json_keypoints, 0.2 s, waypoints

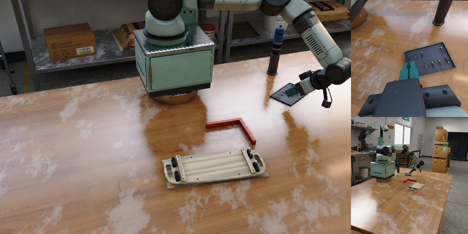R 209 402 812, -65 -27 -71, -38 92 0, 6. Camera 1178 -361 1541, -77 24 -59, 30 95 0
{"arm": {"points": [287.2, 434.6, 896.6, 213.7, 390.0, 811.9, 203.6, 414.2, 811.9]}}

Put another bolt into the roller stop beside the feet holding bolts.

{"arm": {"points": [298.2, 395.3, 929.8, 236.8, 356.4, 833.5, 227.6, 378.7, 833.4]}}
